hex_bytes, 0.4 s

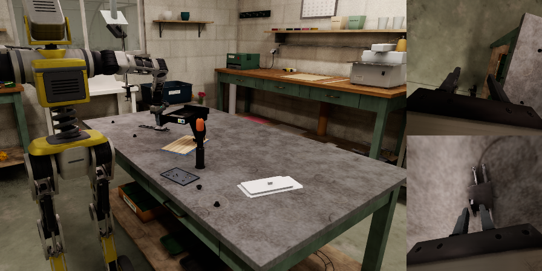R -279 534 1834, 4 100 8, -44 9 -89, 24. L -841 299 1593, -15 97 21, 81 0 58, 62. Base. Camera 1336, 0 32 95, 100 0 0

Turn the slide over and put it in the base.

7FD7F688280F816802B71800800800800800800704800800800
